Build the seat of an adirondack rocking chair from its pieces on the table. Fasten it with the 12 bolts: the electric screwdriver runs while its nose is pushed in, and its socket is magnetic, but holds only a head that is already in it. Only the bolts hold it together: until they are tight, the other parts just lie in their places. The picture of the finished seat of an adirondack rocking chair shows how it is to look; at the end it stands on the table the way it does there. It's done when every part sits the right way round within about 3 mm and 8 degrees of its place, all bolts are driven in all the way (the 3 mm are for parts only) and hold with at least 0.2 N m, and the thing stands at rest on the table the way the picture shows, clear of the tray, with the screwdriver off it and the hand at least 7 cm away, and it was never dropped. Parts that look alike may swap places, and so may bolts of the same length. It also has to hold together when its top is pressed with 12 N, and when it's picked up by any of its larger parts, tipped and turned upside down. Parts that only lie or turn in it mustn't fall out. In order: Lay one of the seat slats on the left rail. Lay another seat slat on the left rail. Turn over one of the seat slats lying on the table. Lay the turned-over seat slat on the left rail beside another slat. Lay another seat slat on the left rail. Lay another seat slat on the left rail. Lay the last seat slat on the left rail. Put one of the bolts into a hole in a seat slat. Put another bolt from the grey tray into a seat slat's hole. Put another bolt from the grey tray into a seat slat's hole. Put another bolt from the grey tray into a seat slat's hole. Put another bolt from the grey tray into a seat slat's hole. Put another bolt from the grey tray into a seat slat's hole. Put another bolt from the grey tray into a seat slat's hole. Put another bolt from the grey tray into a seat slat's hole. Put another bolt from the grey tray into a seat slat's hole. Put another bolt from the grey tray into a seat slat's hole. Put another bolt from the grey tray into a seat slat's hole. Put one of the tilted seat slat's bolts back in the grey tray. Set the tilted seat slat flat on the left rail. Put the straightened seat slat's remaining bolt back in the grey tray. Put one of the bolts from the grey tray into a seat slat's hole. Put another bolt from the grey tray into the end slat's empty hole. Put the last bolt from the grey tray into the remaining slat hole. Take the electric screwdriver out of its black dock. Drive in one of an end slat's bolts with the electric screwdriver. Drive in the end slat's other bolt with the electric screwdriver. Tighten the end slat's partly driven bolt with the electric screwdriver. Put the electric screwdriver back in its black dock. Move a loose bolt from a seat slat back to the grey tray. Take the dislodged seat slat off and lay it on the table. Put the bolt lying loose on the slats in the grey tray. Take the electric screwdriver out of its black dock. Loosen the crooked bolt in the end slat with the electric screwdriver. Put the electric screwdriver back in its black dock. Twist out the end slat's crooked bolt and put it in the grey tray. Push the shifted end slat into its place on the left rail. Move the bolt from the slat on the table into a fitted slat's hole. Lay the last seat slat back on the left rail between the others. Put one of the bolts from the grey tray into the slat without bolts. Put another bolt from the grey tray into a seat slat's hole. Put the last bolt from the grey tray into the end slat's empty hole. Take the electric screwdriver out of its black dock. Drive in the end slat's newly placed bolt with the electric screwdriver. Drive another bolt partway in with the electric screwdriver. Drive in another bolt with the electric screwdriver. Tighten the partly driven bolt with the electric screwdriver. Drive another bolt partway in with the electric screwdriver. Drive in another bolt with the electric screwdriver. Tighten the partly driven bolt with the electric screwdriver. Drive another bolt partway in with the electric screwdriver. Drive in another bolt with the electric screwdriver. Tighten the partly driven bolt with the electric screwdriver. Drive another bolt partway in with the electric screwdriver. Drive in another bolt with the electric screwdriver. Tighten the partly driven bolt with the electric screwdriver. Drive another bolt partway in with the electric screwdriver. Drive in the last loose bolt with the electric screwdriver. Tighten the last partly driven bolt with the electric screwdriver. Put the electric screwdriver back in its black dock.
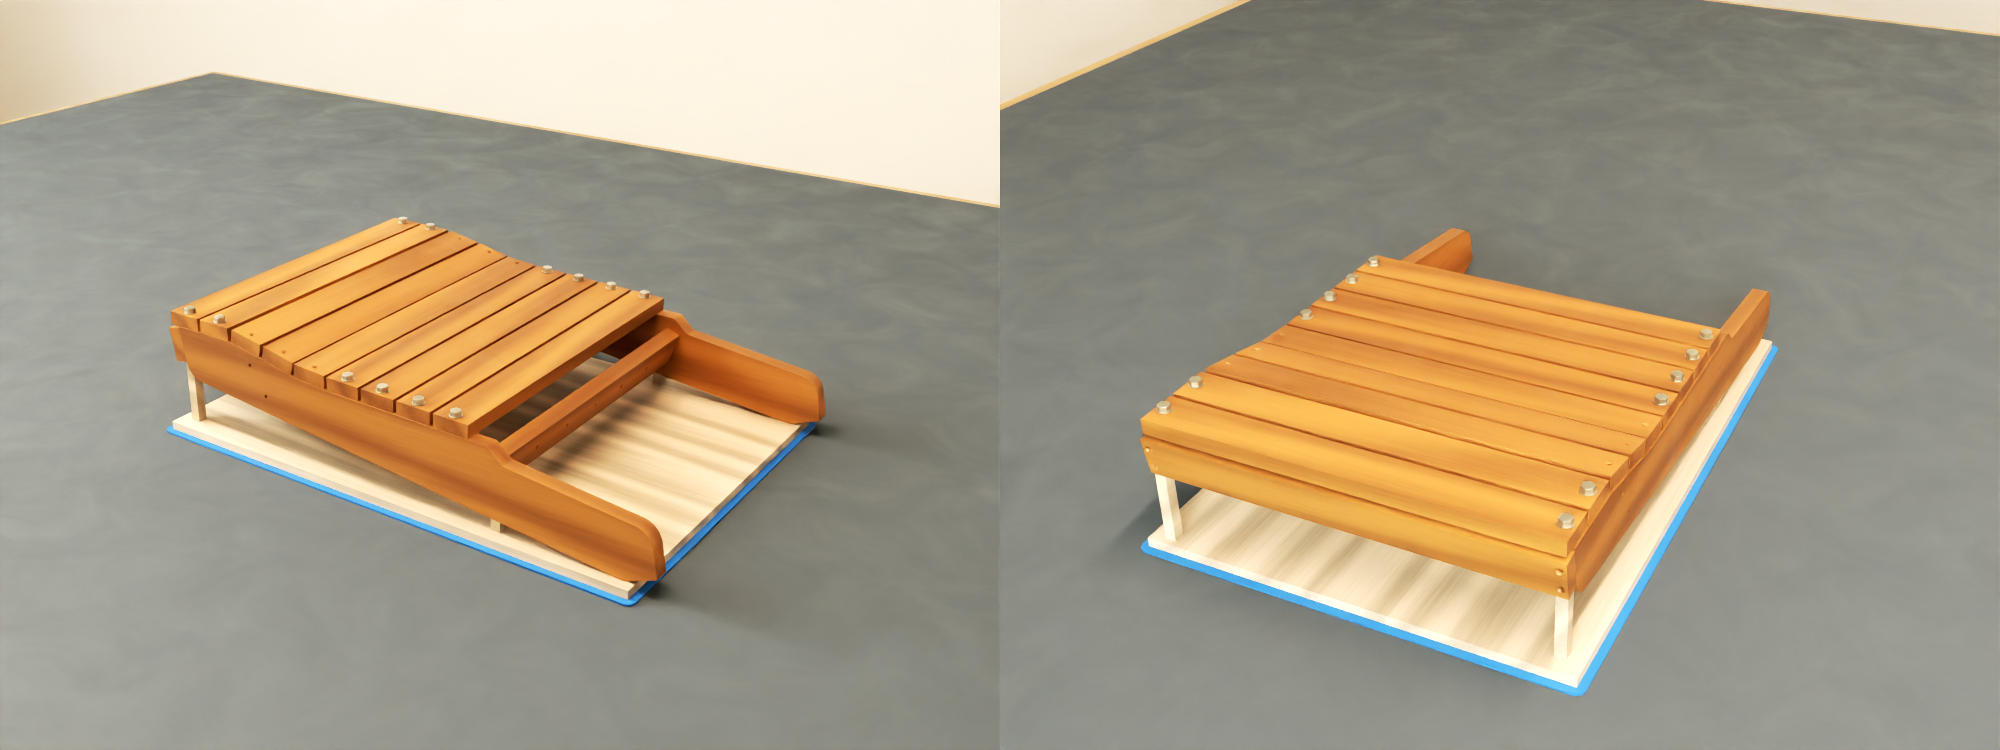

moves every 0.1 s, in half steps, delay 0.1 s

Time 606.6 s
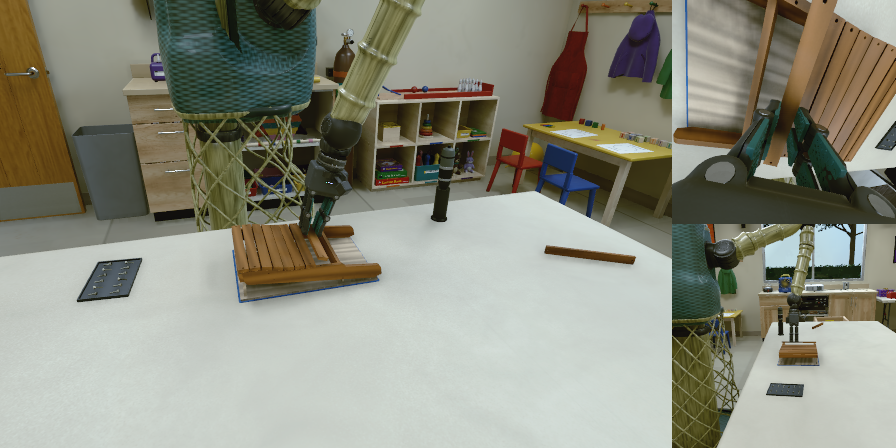C526 R487607469472596492408471473020e546439467

hold
hold
hold
hold
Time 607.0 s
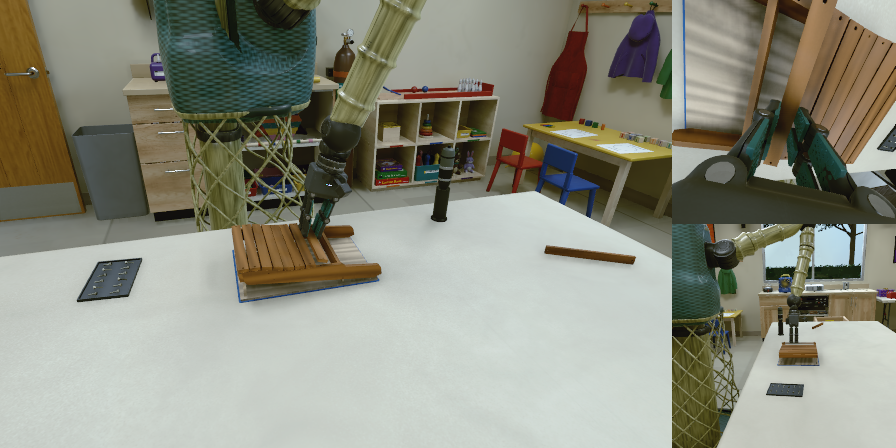C526 R487607470472596492408471473020e546440467

hold
hold
hold
hold
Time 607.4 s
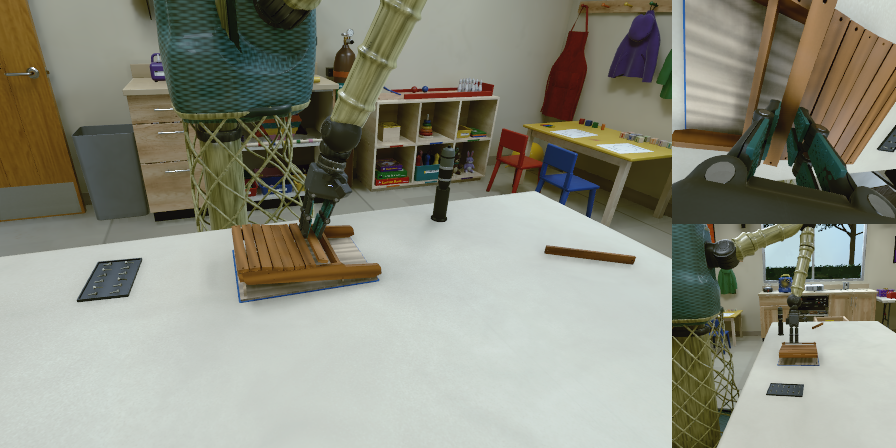C526 R487607469472596492408471473020e546440467

hold
hold
hold
hold
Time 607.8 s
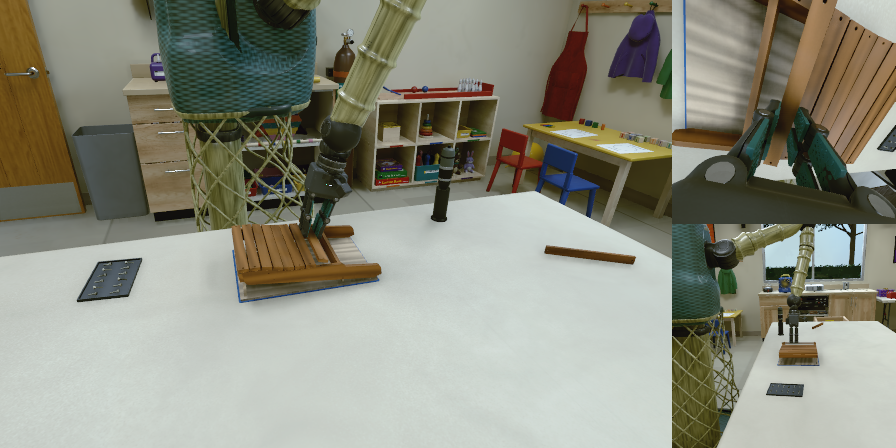C526 R487607469472596492408471473020e546440467

hold
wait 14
R498502502498500502500
R496506500
R496508500
